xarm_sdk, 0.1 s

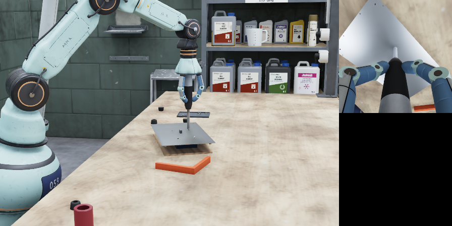R 431 333 923, 1 -2 -100, 58 -82 2, 24, tips 0 -20 146, 16 10 146, -18 10 146. Base. Camera 685 -1395 1244, -18 96 -21, 98 18 -1
arm.set_servo_cartesian([431.2, 333.4, 922.7, 179.0, 0.3, 35.4])
arm.set_gripper_position(141)
arm.move_thumb(0.0, -19.6, 145.8)
arm.move_index(16.0, 9.6, 145.6)
arm.move_middle(-18.3, 10.4, 145.9)
base.move(0.0, 0.0, 0.0)

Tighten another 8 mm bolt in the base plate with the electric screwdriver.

arm.set_servo_cartesian([431.2, 333.4, 925.7, 179.0, 0.3, 35.4])
arm.set_gripper_position(53)
arm.move_thumb(-2.0, 7.4, 129.8)
arm.move_index(-12.9, -5.5, 124.7)
arm.move_middle(15.7, -12.6, 116.9)
base.move(0.0, 0.1, 0.0)
